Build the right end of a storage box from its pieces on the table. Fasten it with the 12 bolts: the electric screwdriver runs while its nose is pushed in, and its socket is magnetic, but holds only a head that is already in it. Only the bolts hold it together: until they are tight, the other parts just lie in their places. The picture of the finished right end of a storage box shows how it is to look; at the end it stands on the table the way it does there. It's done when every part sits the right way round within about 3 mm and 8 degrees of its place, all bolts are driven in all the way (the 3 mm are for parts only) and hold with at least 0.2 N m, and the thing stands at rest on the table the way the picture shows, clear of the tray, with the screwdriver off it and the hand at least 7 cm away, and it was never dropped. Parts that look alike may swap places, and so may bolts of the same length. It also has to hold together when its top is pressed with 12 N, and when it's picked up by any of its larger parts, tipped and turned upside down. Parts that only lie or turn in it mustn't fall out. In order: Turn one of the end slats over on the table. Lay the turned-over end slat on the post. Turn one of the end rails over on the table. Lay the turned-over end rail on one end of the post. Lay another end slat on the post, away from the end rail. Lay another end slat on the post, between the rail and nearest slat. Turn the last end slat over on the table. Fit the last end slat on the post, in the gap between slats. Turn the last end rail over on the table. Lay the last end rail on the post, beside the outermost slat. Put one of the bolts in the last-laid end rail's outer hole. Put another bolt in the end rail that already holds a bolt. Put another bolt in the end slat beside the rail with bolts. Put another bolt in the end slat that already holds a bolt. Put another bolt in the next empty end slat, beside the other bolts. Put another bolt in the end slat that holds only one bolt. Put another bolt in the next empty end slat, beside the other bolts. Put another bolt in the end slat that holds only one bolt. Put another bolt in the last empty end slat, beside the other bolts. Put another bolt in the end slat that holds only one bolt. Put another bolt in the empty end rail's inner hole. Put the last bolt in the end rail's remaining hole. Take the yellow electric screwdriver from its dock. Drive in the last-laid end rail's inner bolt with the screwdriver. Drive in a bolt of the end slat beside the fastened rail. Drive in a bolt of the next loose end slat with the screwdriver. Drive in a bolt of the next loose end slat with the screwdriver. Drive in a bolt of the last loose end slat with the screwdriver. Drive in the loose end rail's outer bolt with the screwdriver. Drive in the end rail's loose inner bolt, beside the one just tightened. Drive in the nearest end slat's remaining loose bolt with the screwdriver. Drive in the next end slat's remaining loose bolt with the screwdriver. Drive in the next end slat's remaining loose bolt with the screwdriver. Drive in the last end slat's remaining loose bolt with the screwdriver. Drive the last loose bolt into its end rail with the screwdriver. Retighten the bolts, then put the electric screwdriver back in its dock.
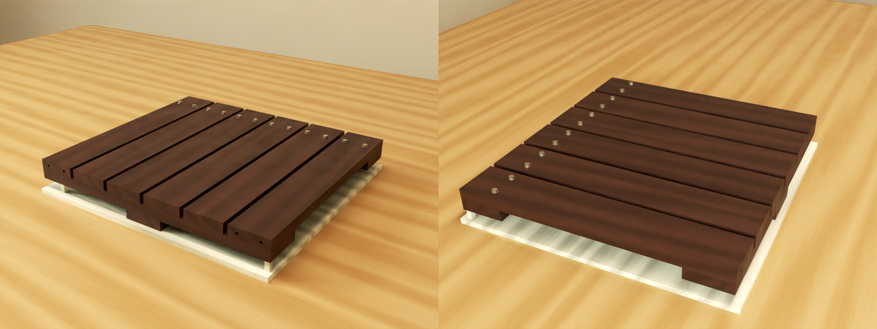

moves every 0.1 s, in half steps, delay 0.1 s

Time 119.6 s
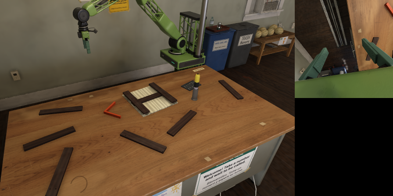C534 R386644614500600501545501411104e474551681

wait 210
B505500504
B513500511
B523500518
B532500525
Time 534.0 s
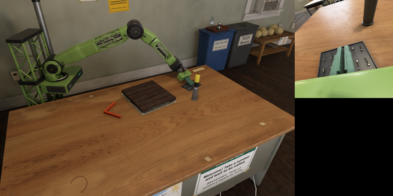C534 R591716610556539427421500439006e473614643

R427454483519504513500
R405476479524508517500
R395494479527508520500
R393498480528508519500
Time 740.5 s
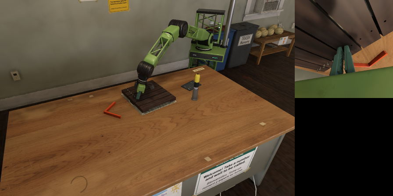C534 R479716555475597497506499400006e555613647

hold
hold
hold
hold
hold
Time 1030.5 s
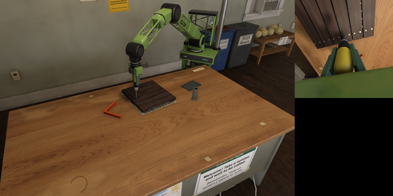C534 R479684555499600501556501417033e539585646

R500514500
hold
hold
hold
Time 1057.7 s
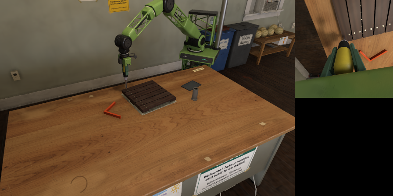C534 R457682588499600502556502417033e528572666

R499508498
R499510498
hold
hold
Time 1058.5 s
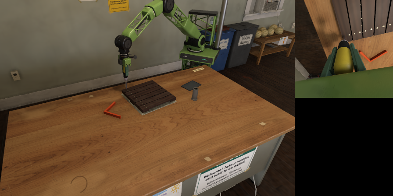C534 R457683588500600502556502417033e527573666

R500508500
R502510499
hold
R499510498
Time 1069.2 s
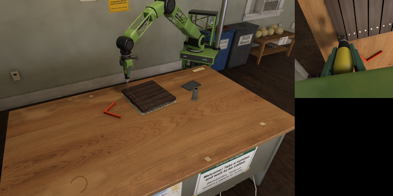C534 R461683583500600501556501417033e529574663

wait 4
R500504500
R500506500
R500508500
R500508500
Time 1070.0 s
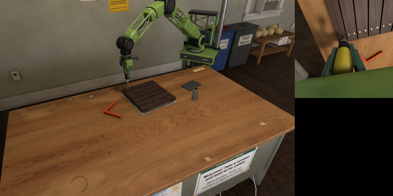C534 R461684583500600501556501417033e529574663

R500510500
hold
hold
R500508500
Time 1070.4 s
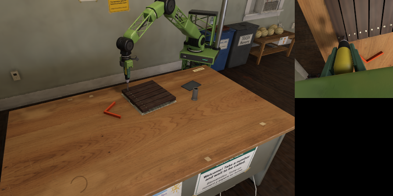C534 R461684583500600502556501417033e529575662

hold
R499508498
R499508498
R499510498
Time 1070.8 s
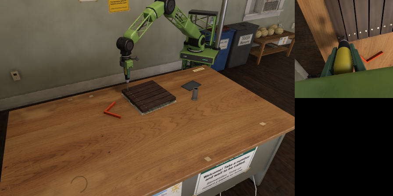C534 R461685583500600501556501417033e529575663

hold
R502510499
hold
R499510498
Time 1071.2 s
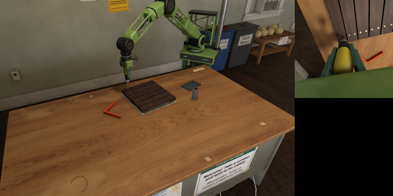C534 R461685583499600501556501417033e529575662

R499510498
hold
hold
hold
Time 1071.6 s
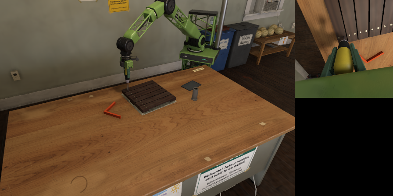C534 R461685583500600501556501417033e529575662

R499506498
R499500498
R500494497
R502492499
R500494500
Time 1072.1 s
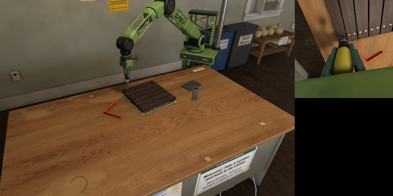C534 R461684583500600502556502417033e529574663

hold
hold
hold
hold
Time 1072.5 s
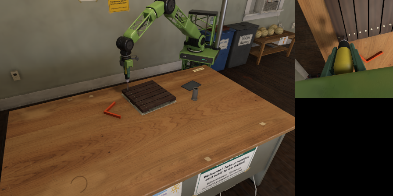C534 R461684583500600502556501417033e529574663

hold
hold
hold
hold
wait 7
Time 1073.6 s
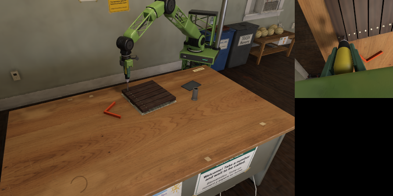C534 R461683583500600501556501417033e529574663

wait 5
R502496499
R504484495
R507470490
R519476472
R533492452
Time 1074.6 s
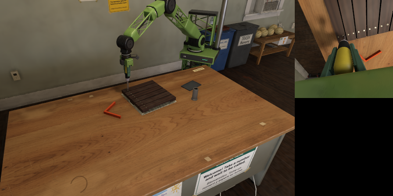C534 R462680582500600501556501417033e530573663

R531508451
R521514468
R510514483
R504512495
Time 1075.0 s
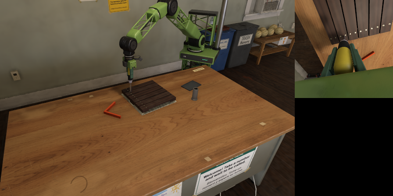C534 R468681573500600501556501417033e533576657

R500508500
R498506501
R500504500
hold
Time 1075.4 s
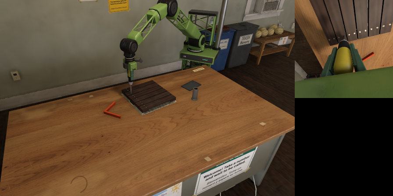C534 R468683572500600501556501417033e533577657

hold
hold
hold
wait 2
R500504500
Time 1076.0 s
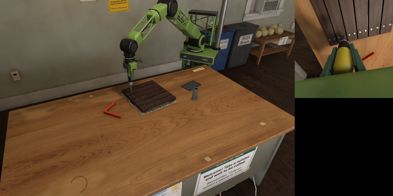C534 R468683572500600501556501417033e533577656

R500506500
R500508500
R500508500
R500508500
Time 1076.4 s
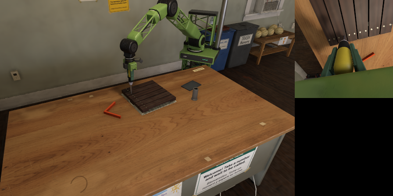C534 R468684572500600501556501417033e533577656

R500508500
hold
R500508500
R500508500
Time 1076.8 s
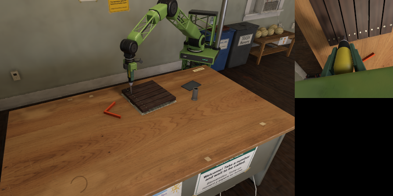C534 R468684572500600501556501417033e533578656

R500508500
R500510500
hold
hold
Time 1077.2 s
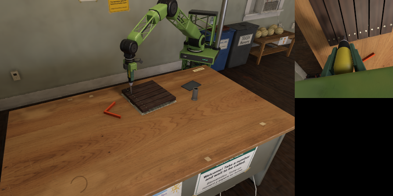C534 R468685572500600501556501417033e533578656

hold
R500510500
hold
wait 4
R500504500
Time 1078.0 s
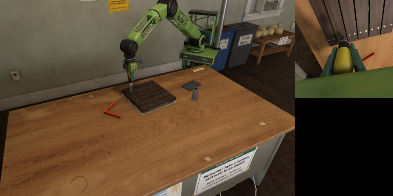C534 R468685572500600501556501417033e533578656

R498496501
R498494501
R498494501
R498494501
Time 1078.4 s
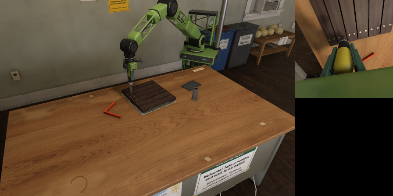C534 R468684572500600501556501417033e533577657

hold
hold
R500494500
hold
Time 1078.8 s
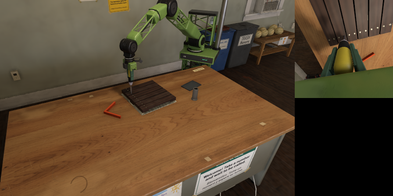C534 R468684572500600501556501417033e533577657

hold
hold
hold
hold
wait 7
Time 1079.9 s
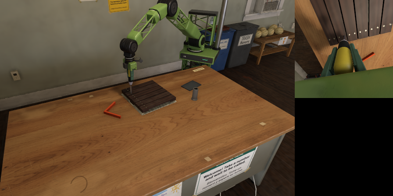C534 R468683572500600501556501417033e533577657

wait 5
R500494500
R504480495
R510470486
R525478463
R535496449
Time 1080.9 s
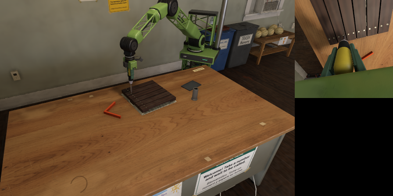C534 R469680571500600501556501417033e534576657

R533510452
R519512472
R508512487
R504512495
